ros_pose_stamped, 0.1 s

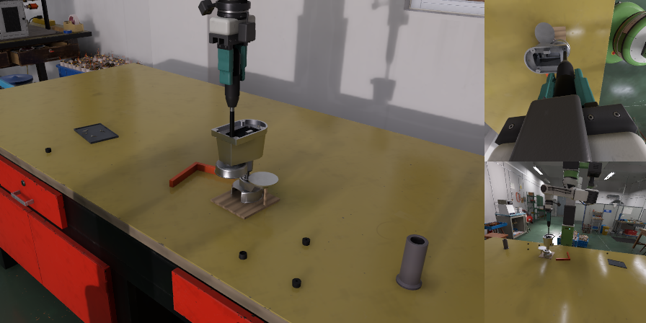R 576 -137 1092, 0 1 -100, -100 -10 0, 33. Base. Camera -126 -796 1346, 67 60 -43, 67 -74 2
pose: {position: {x: 0.5757, y: -0.1366, z: 1.0922}, orientation: {x: -0.741, y: 0.671, z: 0.002, w: 0.002}}
gripper: {position: 0.0326}
base: {forward: 0.0000, left: 0.0000, turn_left: 0.000}

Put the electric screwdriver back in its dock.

pose: {position: {x: 0.5765, y: -0.1372, z: 1.0988}, orientation: {x: -0.741, y: 0.671, z: -0.001, w: 0.001}}
gripper: {position: 0.0004}
